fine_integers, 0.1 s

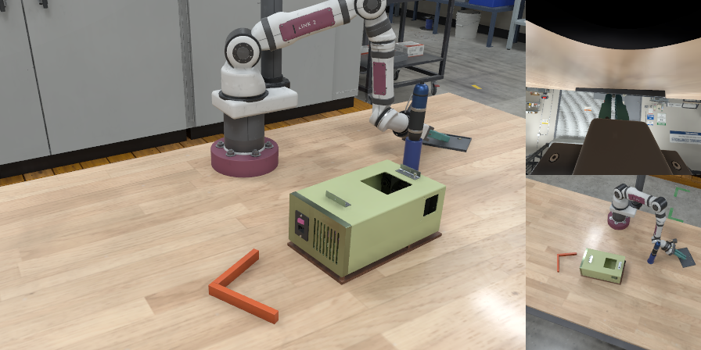R 157 527 20, 0 91 -41, -100 0 1, 6. Camera 1120 -579 583, -78 44 -44, 49 87 0
15745,52721,1950,-15094,15132,9865,620

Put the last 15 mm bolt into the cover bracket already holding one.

15608,52370,4139,-15270,14751,9753,0
